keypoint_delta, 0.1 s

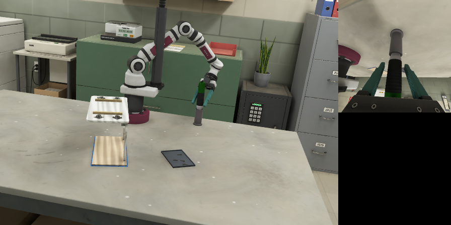R 204 548 1823, -35 71 -61, 86 -1 -51, 56. Camera 669, 3 32 95, 100 -9 0

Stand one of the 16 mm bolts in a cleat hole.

R508498512
